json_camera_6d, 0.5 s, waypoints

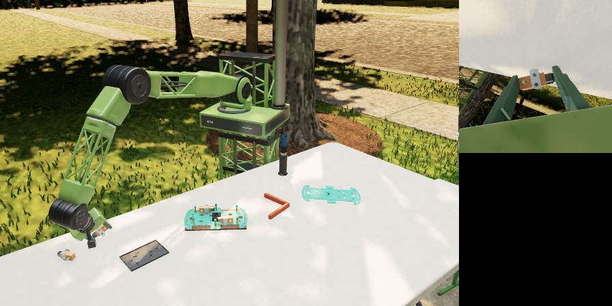R -477 297 1415, 13 44 89, -75 63 -20, 62. Base. Camera 1641, -2 -91 -41
{"arm": {"position": [-0.477, 0.297, 1.415], "rotation": [0.647, 0.643, -0.410, -0.752, 0.627, -0.203], "gripper": 0.062}, "base": [0.000, 0.000, 0.000]}

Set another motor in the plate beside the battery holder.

{"arm": {"position": [-0.477, 0.307, 1.419], "rotation": [0.207, 0.897, -0.390, -0.975, 0.220, -0.012], "gripper": 0.048}, "base": [0.000, 0.000, 0.000]}
